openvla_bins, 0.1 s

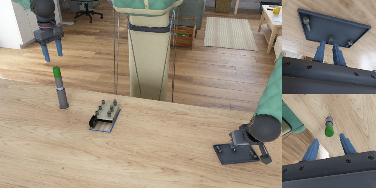R -371 -162 1066, 0 83 56, -56 46 -69, 56. L 362 190 941, -5 43 90, -100 6 -8, 22. Base. Camera 721, 0 -83 -55

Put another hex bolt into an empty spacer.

128 128 128 128 128 128 129 128 132 130 128 128 128 50 128 128 128
